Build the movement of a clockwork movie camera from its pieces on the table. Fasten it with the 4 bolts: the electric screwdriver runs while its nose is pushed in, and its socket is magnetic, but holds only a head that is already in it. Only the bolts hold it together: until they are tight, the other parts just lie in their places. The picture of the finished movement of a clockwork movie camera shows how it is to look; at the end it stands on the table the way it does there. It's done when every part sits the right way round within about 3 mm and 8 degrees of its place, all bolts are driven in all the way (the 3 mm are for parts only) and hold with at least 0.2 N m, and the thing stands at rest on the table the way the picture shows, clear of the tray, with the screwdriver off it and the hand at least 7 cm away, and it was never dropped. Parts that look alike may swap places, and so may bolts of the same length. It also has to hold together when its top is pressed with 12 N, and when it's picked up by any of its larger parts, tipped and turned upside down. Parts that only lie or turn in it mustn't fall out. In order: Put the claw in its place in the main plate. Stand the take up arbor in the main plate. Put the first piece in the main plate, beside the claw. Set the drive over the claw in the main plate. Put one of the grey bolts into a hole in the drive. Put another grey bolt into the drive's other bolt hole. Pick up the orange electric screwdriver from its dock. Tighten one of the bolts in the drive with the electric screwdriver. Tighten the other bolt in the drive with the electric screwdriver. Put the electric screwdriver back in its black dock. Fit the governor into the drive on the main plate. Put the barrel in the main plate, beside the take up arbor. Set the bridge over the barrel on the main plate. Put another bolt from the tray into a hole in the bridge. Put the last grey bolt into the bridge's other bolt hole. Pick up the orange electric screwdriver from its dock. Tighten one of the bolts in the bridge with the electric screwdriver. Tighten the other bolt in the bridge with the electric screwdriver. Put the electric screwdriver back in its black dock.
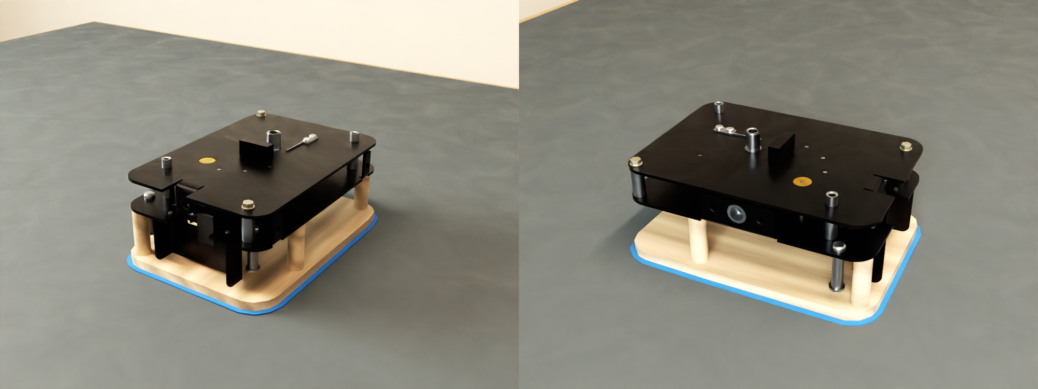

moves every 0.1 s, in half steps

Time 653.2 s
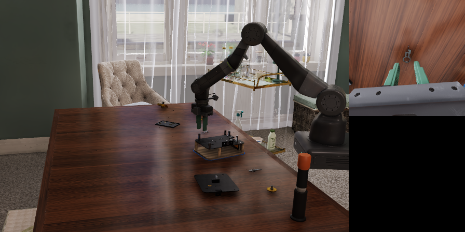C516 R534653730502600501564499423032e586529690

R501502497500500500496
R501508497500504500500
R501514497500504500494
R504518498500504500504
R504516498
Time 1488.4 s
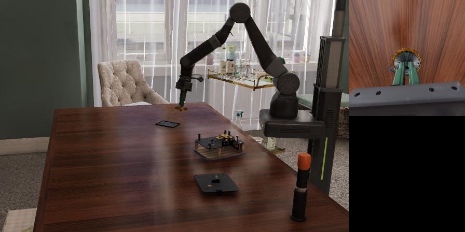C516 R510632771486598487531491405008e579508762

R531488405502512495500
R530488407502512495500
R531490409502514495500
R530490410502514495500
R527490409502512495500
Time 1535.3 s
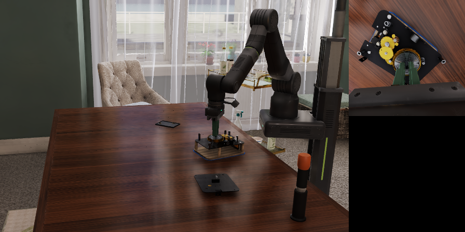C516 R544638664502600504462504407008e597515702

hold
hold
hold
hold
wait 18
R504498503500498500500
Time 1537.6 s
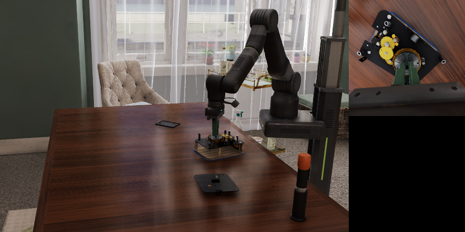C516 R544638664502600504462504407008e597515702

R504498503500496500500
R504498503498498501500
R502498504496500502500
R504498503496500502500
R504498503496500502500
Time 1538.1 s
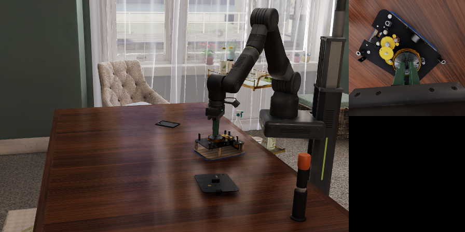C516 R544638665500600501464501407008e598514702

R504500503496502502500
R502500504496502500500
hold
hold
R503498501
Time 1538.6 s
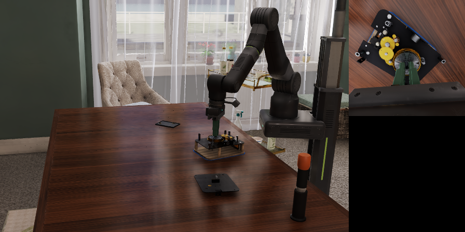C516 R544638665499600499463499407008e598514703

hold
hold
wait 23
R503498501500500500514
R503498501500500500506
hold
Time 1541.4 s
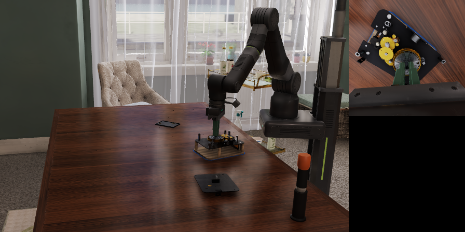C516 R544638665499600500463499407011e598514703

hold
hold
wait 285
R501498502
R499494503
R498486501
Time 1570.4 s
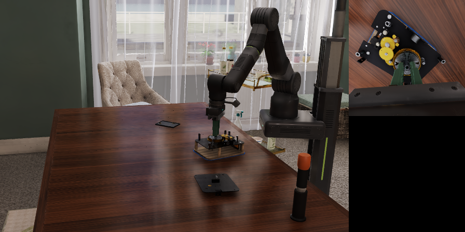C516 R544638665499600499463499407014e598514703

R500478496
R500476482499498503505
R498476462498494505500
R494480442497488508500
R491490423496486509500
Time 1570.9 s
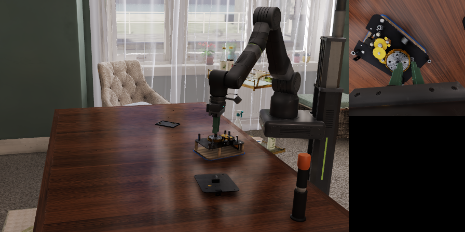C516 R543632656496600498468497405019e600513701

R489498411497484511503
R490502408497484511500
R494504406495484512503
R495504405496482514500
R496506403498482513503
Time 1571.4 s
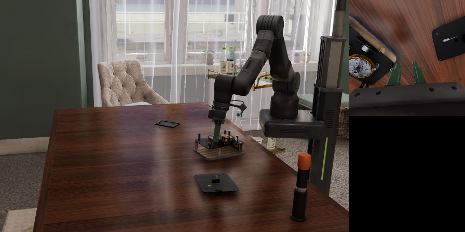C516 R541633630486599494484492402025e602523689

R495512403498484513500
R493516404498484513503
R493516404496484514500
R492520403496484514500
R493522404498484514500
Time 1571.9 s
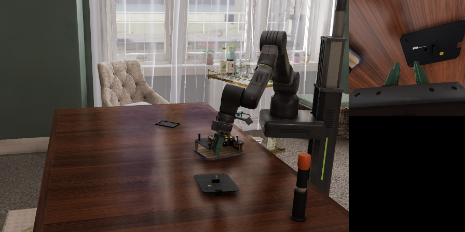C516 R538638603475596489500489401031e603539674

R496526410499484512500
R496526419498486510500
R493526436498490510504
R492524455499492507500
R495520473498494505500
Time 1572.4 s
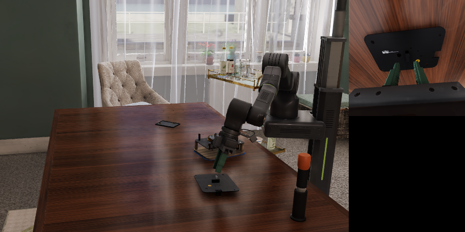C516 R537645582468594487513490401031e603561663

R497514490
R499506498498500501497
hold
hold
hold
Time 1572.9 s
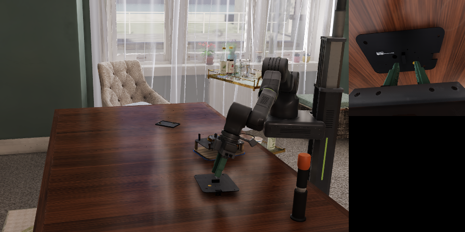C516 R536648581467593486514490401032e603563662

hold
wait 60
R502500504500500500493
R500504504
R498506505500500500487
R499508507
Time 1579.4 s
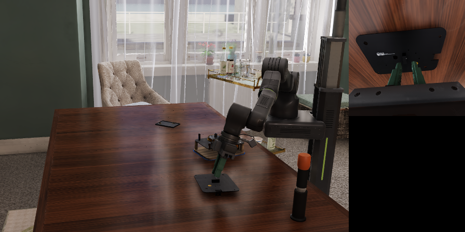C516 R536649581467593486514490401019e603564662

R501510506
R499514503
R498518501
R498518501
R498512501
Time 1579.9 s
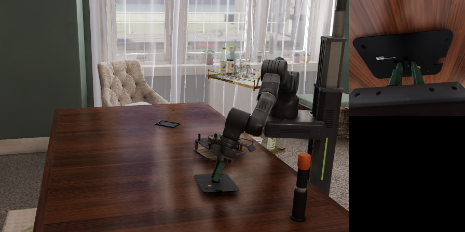C516 R535653582467593486513490401019e602566662

R498508501
R500506500
hold
hold
R501498502500500500481
hold
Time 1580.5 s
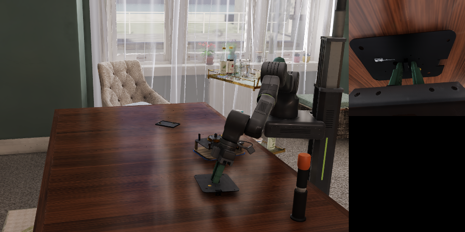C516 R535655581467593486513490401019e602568661

hold
hold
hold
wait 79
R504492503
R505484504
